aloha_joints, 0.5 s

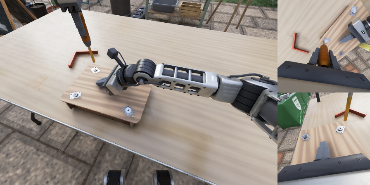R joints 60 17 -81 96 -125 34 7, 445 152 78, 27 81 -52, 95 -31 0, 0. L joints 101 29 -86 64 -85 102 -43, 553 193 234, 0 -2 -100, -98 -18 0, 30. Torso joints 334. Base. Head 0 52. Camera 115 0 440, 62 0 -79, 0 -100 0
[1.756, 0.501, -1.495, 1.125, -1.479, 1.780, -0.752, 0.28, 1.047, 0.304, -1.414, 1.679, -2.174, 0.592, 0.119, 0.00, 0.334, 0.000, 0.000, 0.000, 0.000, 0.907]

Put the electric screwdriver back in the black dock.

[1.758, 0.501, -1.495, 1.123, -1.479, 1.782, -0.753, 0.00, 1.047, 0.302, -1.416, 1.677, -2.173, 0.594, 0.119, 0.03, 0.334, 0.000, 0.000, 0.000, -0.002, 0.907]
